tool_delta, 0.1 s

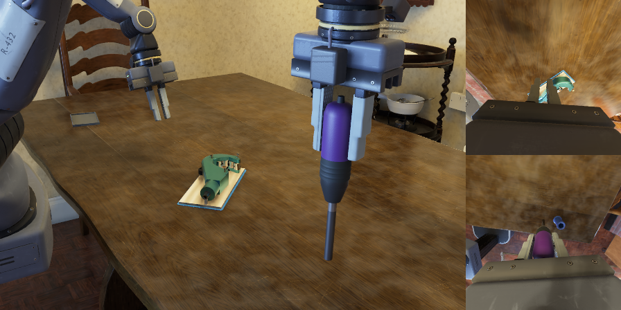R 122 211 565, 0 100 -1, 74 -1 -68, 35. L -167 385 1219, 25 93 -27, 89 -10 45, 13. Base. Camera 511, 0 37 93, 100 -1 0

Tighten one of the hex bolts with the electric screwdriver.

R530454496500500513465 L534460484507519513500 B500500500
